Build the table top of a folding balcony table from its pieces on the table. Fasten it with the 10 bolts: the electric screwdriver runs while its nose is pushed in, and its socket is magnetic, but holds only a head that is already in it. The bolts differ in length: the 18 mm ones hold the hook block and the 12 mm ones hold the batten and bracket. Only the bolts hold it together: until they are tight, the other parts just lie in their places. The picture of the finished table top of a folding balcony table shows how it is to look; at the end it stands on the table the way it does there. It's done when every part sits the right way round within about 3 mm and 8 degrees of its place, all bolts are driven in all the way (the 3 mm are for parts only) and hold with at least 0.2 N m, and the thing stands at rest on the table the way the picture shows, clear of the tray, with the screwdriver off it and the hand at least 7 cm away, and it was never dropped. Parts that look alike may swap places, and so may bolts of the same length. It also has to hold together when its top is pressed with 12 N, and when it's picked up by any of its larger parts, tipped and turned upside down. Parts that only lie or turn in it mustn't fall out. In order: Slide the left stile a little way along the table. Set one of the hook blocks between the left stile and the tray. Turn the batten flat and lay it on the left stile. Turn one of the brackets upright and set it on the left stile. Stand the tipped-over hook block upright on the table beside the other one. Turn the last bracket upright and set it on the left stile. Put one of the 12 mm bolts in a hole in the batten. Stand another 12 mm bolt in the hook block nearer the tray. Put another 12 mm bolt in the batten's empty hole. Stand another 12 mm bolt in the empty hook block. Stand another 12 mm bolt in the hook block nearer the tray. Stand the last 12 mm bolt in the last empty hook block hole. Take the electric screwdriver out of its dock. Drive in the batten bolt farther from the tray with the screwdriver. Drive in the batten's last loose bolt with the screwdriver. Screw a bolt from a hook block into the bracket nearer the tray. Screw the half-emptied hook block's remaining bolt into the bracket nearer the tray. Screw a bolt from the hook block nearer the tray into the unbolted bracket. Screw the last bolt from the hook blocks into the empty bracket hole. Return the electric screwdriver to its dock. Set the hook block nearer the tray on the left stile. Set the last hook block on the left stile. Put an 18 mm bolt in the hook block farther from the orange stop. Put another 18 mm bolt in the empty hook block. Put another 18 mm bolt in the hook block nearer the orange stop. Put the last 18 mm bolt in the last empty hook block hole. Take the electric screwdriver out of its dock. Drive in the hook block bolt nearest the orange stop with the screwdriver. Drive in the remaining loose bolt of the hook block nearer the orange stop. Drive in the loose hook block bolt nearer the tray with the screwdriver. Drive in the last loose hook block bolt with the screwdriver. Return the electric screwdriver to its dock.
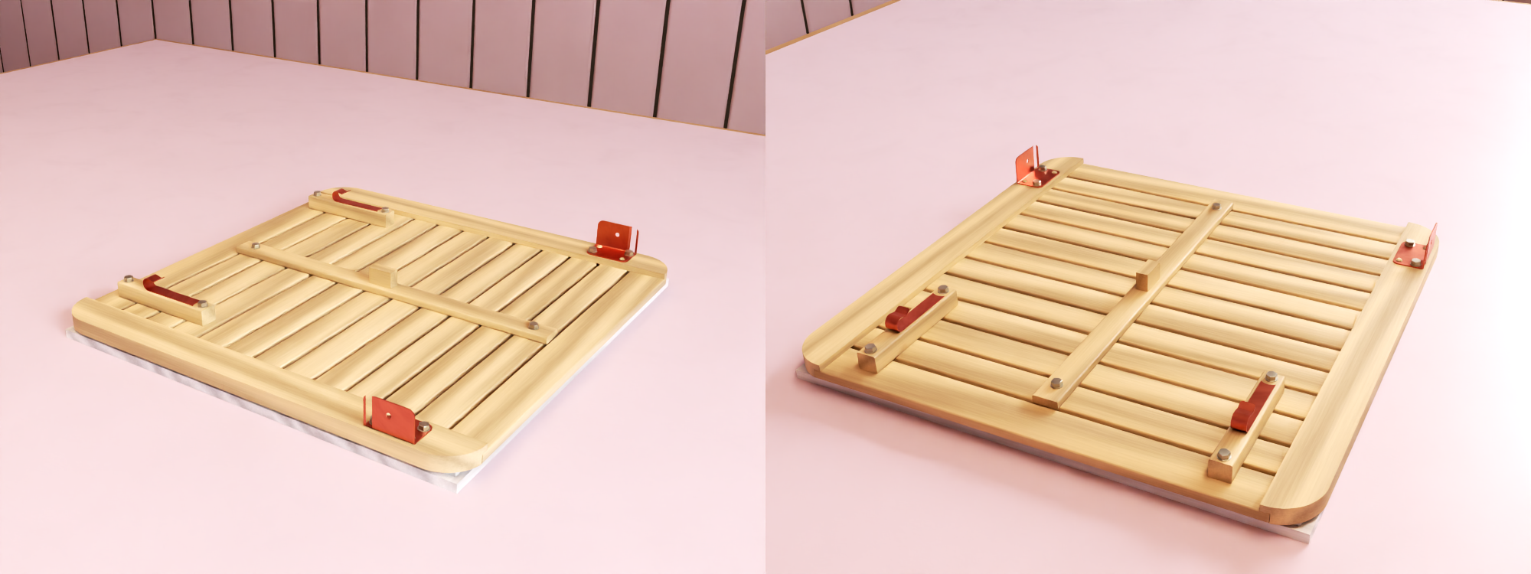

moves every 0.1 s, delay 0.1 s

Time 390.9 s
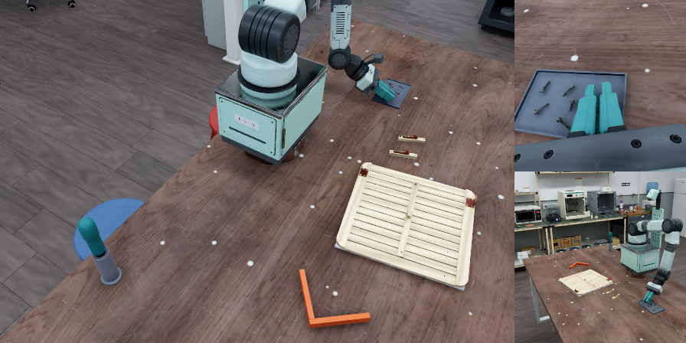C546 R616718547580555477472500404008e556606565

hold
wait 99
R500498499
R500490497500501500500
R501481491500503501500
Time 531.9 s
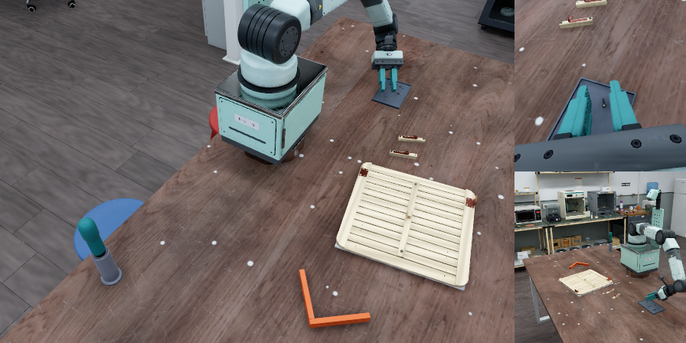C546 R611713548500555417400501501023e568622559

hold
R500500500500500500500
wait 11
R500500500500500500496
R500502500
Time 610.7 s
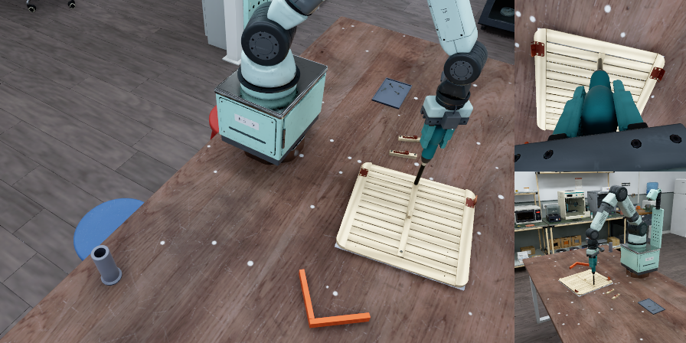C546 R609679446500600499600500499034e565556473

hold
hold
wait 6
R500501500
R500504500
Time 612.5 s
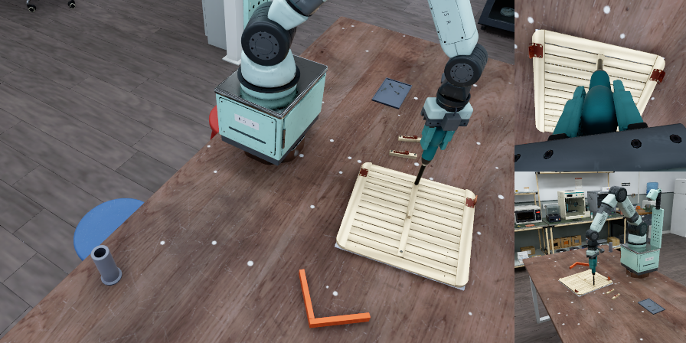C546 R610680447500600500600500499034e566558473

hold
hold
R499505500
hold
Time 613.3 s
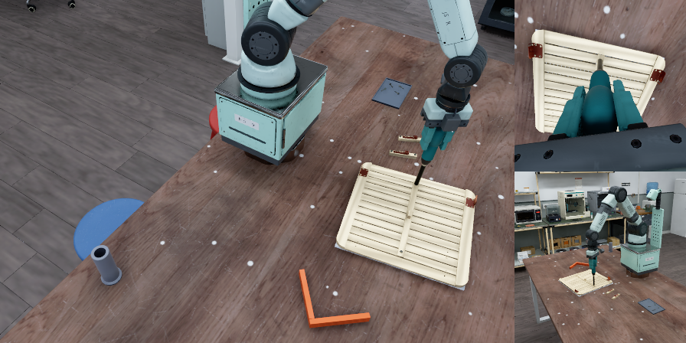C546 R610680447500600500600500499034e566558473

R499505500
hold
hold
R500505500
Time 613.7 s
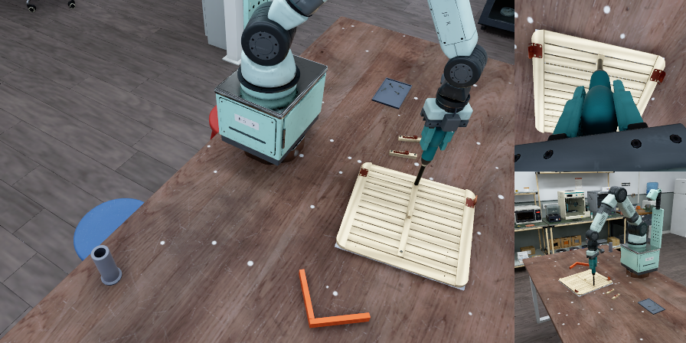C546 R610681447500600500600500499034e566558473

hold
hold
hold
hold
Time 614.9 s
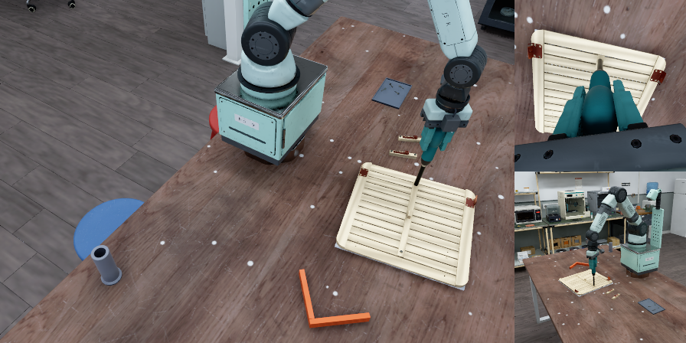C546 R610681447500600499600500499034e567558473

hold
hold
hold
R500505500
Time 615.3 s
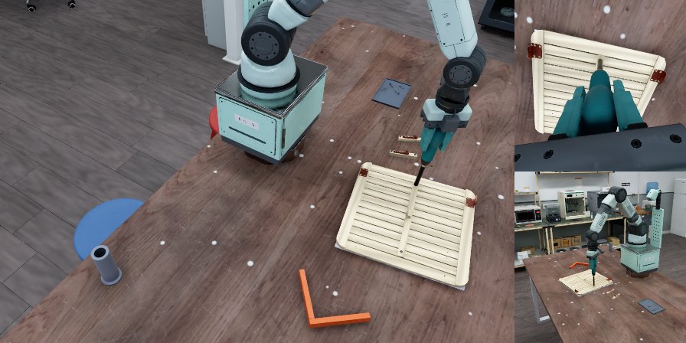C546 R610681447500600500600500499034e567558472

hold
hold
hold
hold
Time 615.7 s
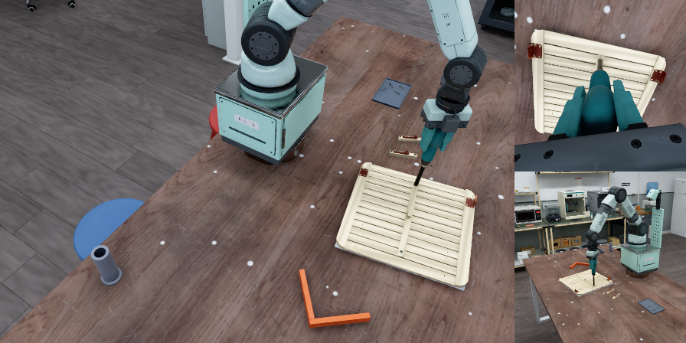C546 R610681447500600500600500499034e567558472

hold
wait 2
Re506504508
R500503501
R500498501499498500500
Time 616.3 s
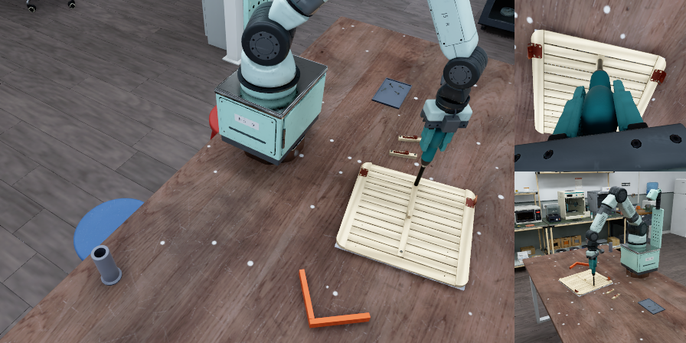C546 R610681447500600500600500499034e567558473

R499494500500497500500
R499493500500497500500
R500491500
hold
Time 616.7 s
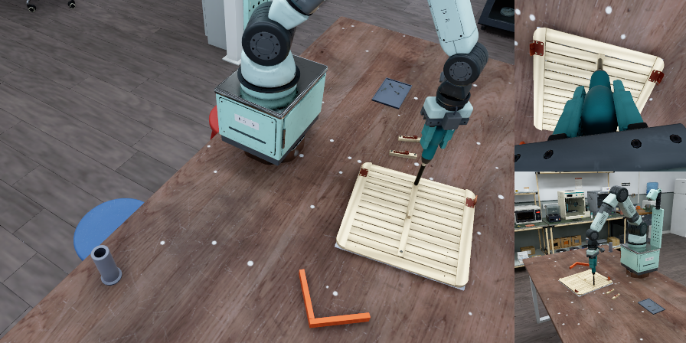C546 R610679447500600500600500503034e566557475

hold
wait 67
R501495503
R502487508
R504482518
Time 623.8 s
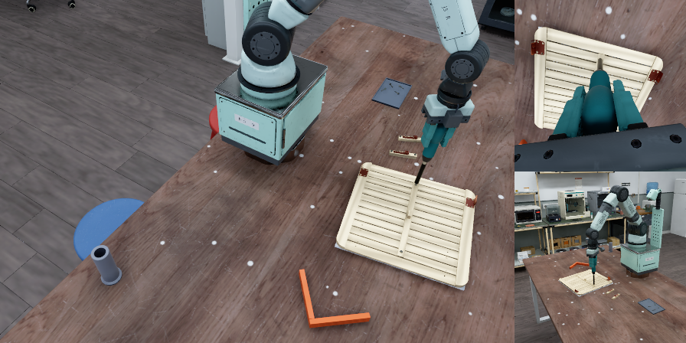C546 R610678447500600499600500503034e566556476

R508484533
R511491544
R513498549
R512505545
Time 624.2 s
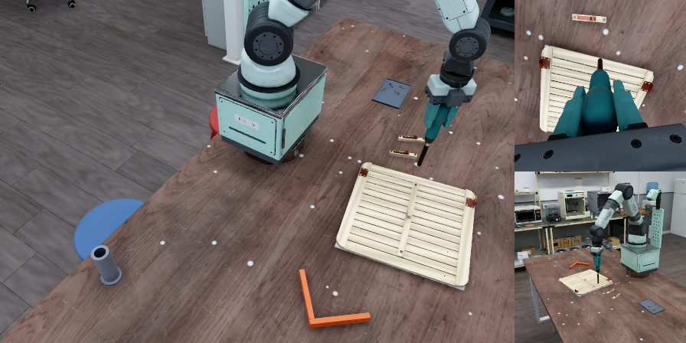C546 R613672460500600499600500503034e563553484

R510511540
R507514528
R504515516
R501513505
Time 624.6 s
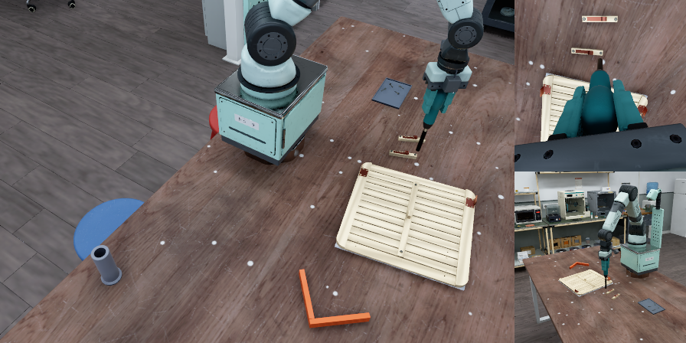C546 R618676477499600499600501503034e566556492

R500506501
hold
hold
hold
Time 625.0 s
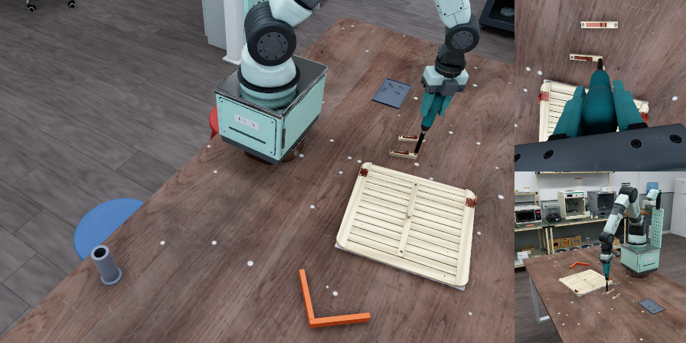C546 R618679478500600499600500503034e568558493

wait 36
R500500500
R500502500
R500504500
R500504500
R500503500
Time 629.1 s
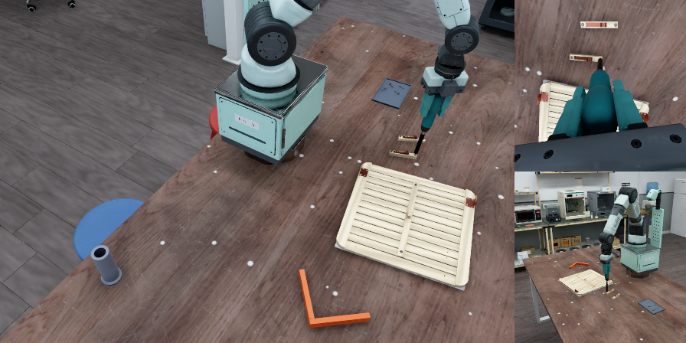C546 R618681478500600499600500503034e569558493

hold
R500501500
R500501500
R500501500
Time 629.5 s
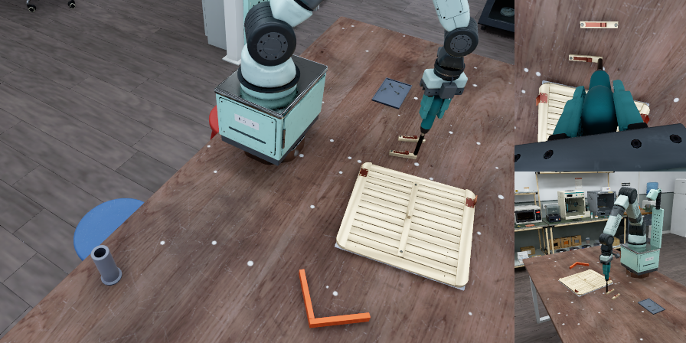C546 R618682478500600499600500503034e570559492

R500502500
R500503500
R500504500
hold
R499504500
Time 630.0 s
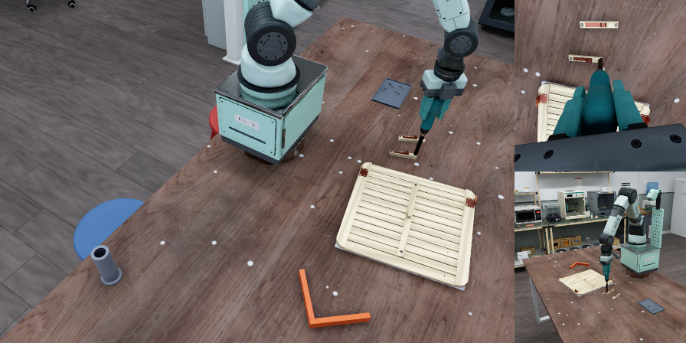C546 R618682478499600499600501503034e570559492

hold
R499504500
hold
R499505500
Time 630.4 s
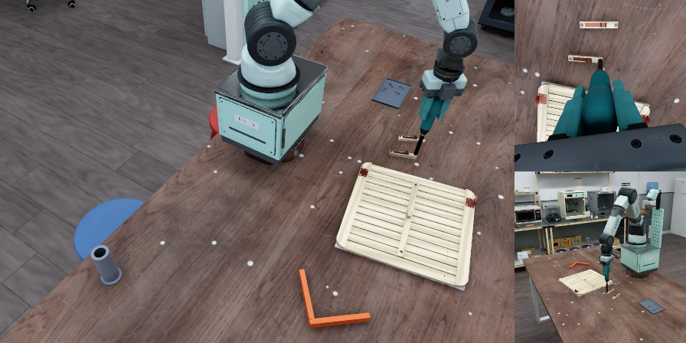C546 R618683478500600499600500503034e570559492

R499504500
R500498500
R500493500
R500489500
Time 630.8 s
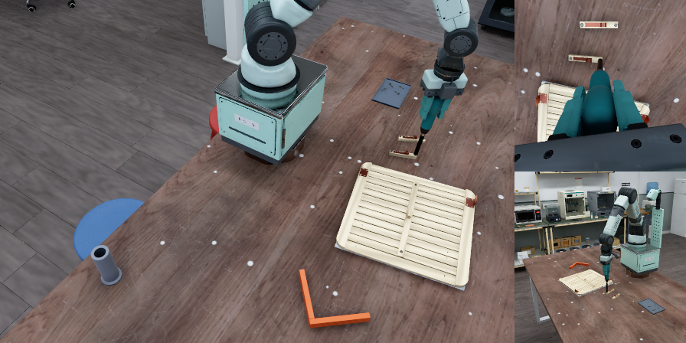C546 R618682478500600499600500503034e570559492

R500487500
R500490500
hold
hold
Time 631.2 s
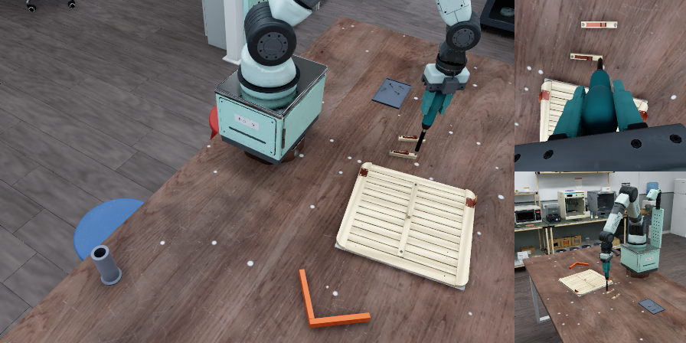C546 R618678478500600499600500503034e568557493

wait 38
R501503500
R501508500
R500508500
R500505500
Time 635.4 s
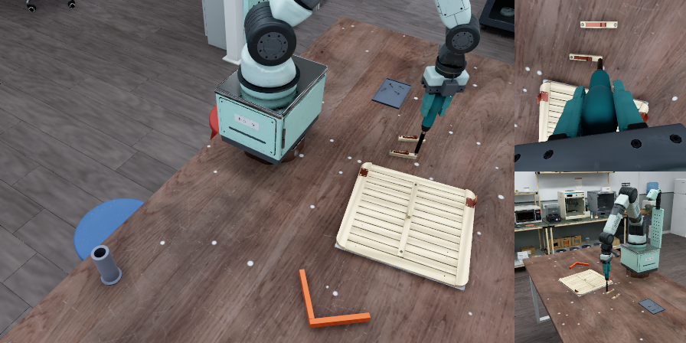C546 R618680478499600499600501503034e569558493

R500503500
hold
R500501500
R500501500
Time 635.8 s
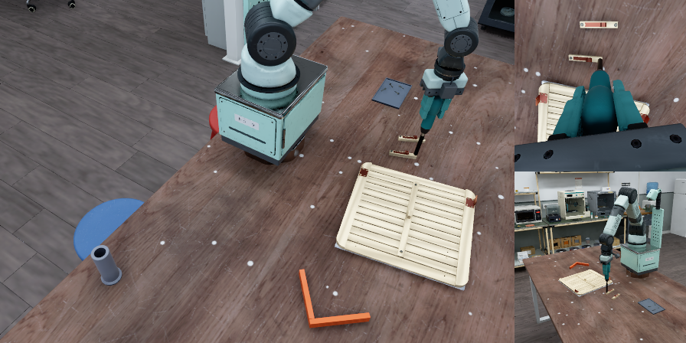C546 R618682478500600499600500503034e570559492

R500502500
R500503500
R500503500
R500503500
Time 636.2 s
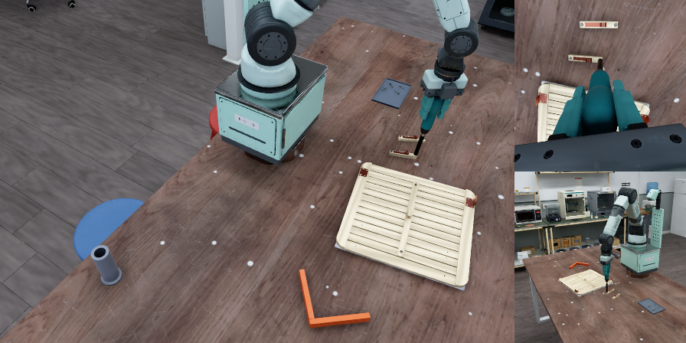C546 R618682478499600499600501503034e570559492

hold
R499504500
hold
R499504500
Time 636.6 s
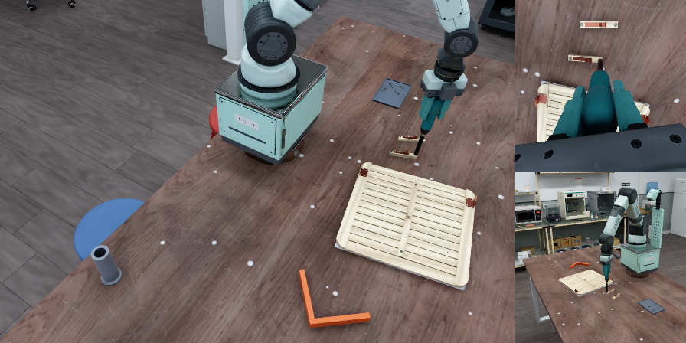C546 R618683478500600499600500503034e570559492

hold
R500505500
R500501500
R500495500
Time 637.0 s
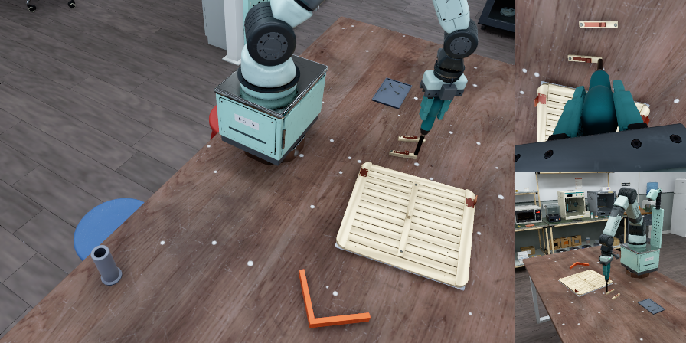C546 R618683478500600499600500503034e571559492

R500490500
R500487500
R500489500
R500495500
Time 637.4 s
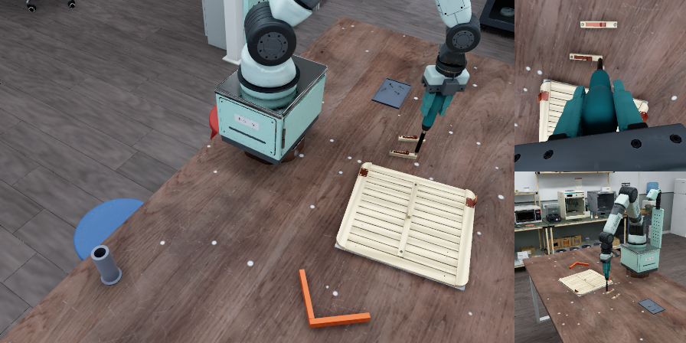C546 R618678478500600499600500503034e568557493

hold
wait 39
R500503500
R500508500
R500508500
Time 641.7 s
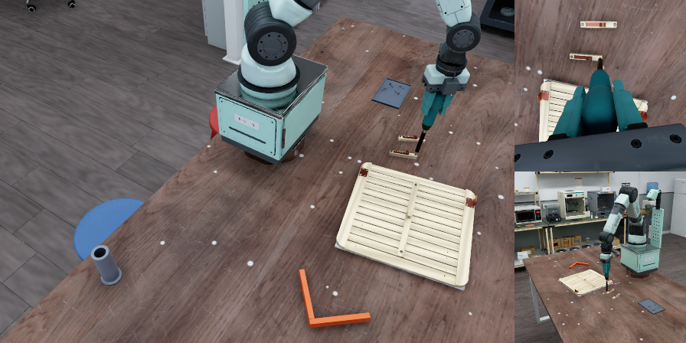C546 R618679478500600499600500503034e568557493

R500505500
R500502500
R500501500
R500501500
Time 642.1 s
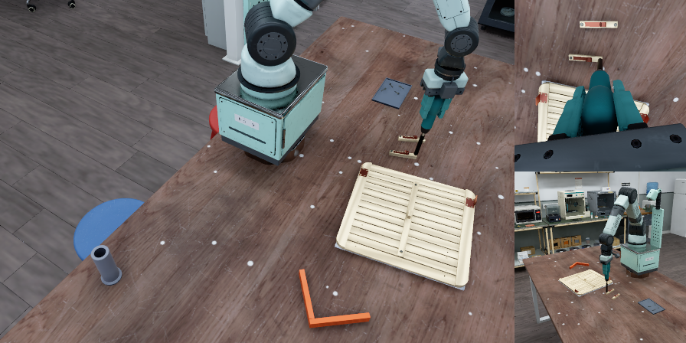C546 R618681478500600499600500503034e570559492

R500501500
R500501500
R500502500
R500503500
hold
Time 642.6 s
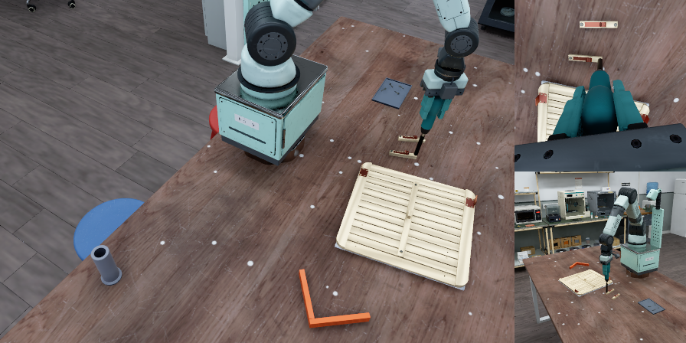C546 R618682478500600499600501503034e570559492

R499503500
R499504500
hold
R500504501
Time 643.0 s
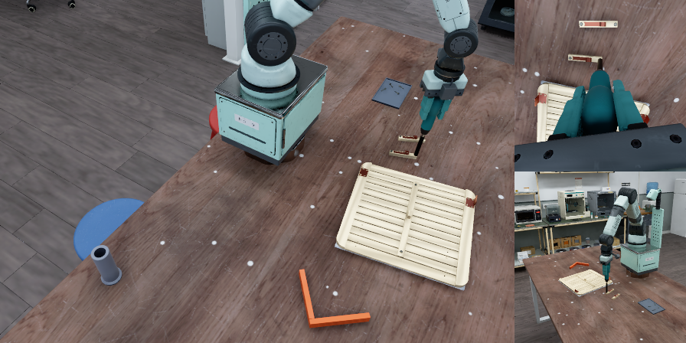C546 R618683478500600499600500503034e570559492

hold
hold
R499499500
R499493500
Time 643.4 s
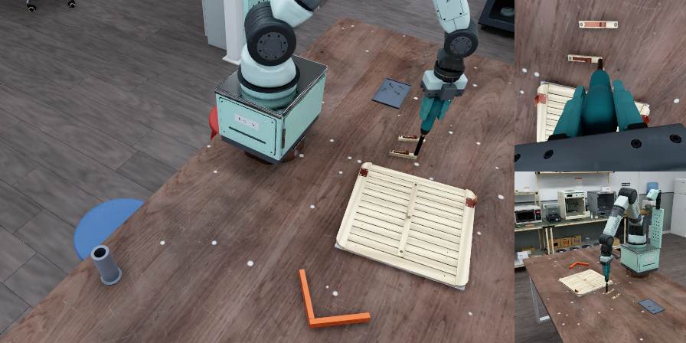C546 R618683478500600499600500503034e571560492

R500489500
R501486500
R501490500
R500495500
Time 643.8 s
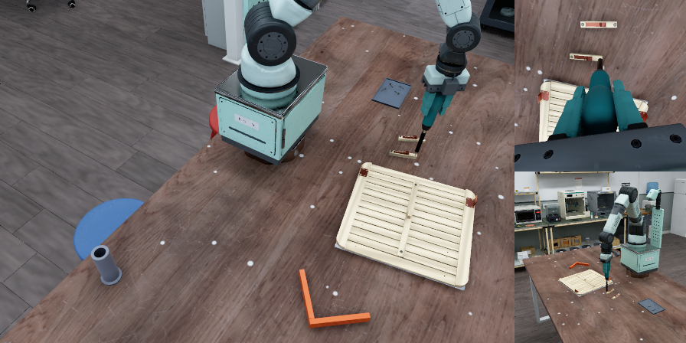C546 R618678478500600499600500503034e568557493

hold
hold
Re500501505
hold
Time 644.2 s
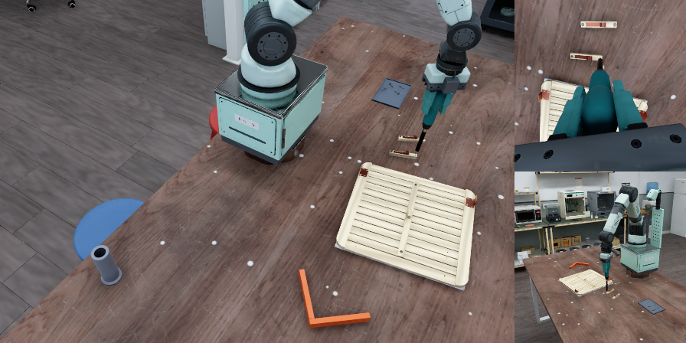C546 R618678478500600499600500503034e568557493

hold
hold
hold
hold
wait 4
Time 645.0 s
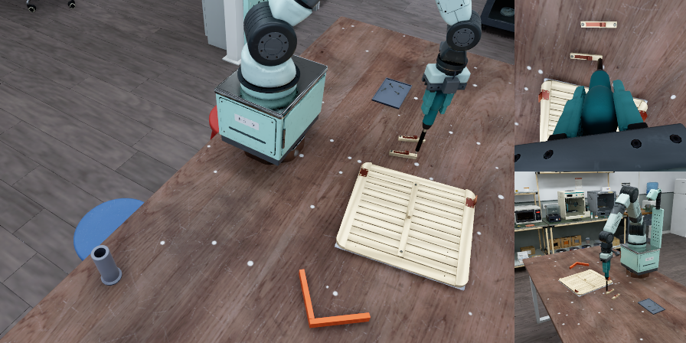C546 R618678478500600499600500503034e568557494

hold
hold
hold
hold
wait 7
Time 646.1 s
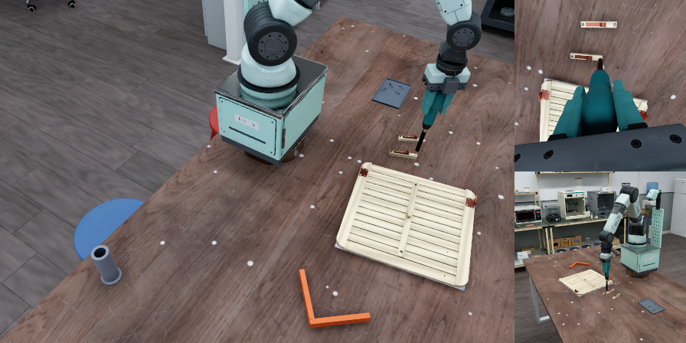C546 R618678478500600499600500503034e568557494

hold
hold
hold
hold
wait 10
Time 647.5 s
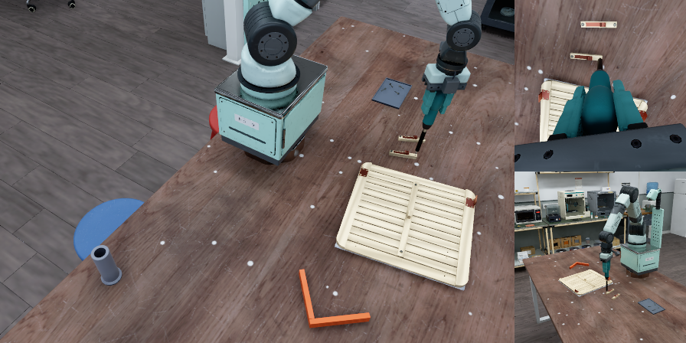C546 R618678478500600499600500503034e568557494

hold
hold
hold
hold
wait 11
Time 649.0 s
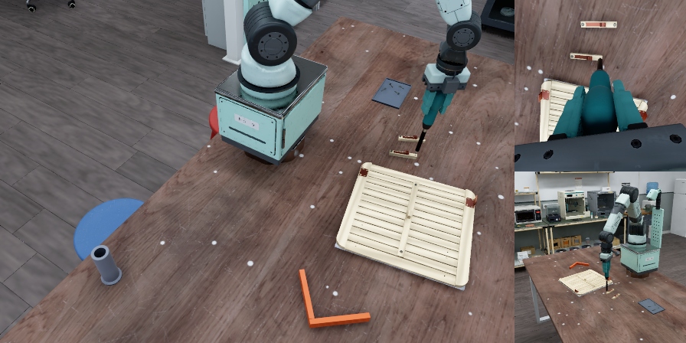C546 R618678478500600499600500503034e568557494

hold
hold
hold
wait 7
R498495499
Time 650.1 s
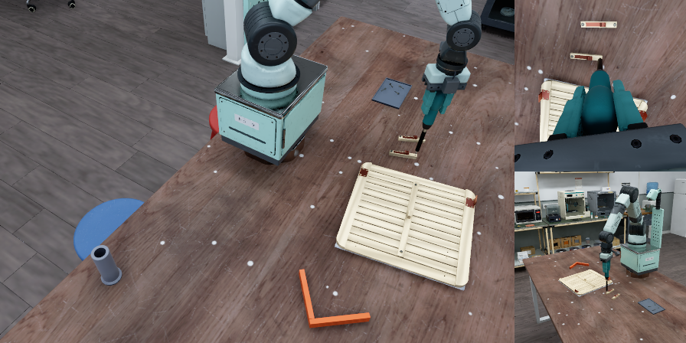C546 R618678478500600499600500503034e568557494

R495487497
R488481493
R476479487
R466482482
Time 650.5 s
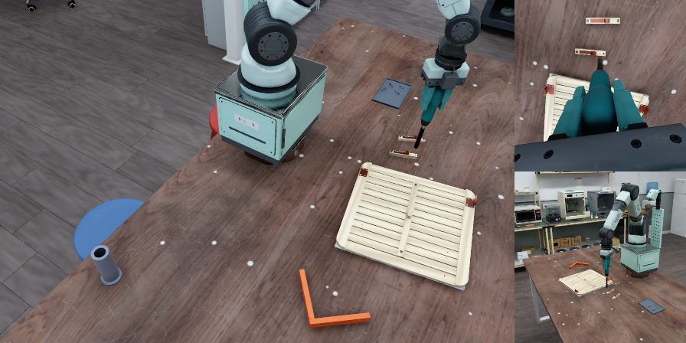C546 R614672476500600499600500503034e564554493

R461487479
R458491477
R457494476
R458498477
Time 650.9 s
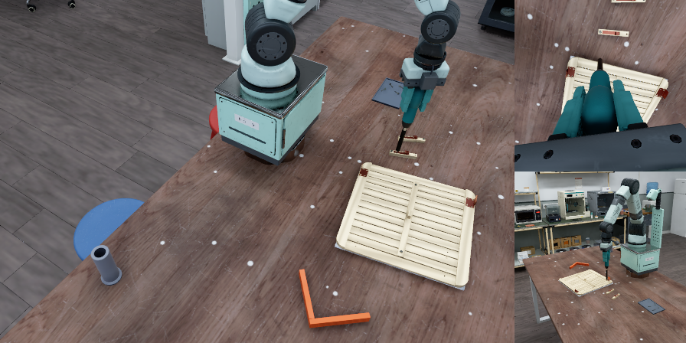C546 R597667467500600499600500503034e551546489

R459501478
R464506480
R471510484
R480513490
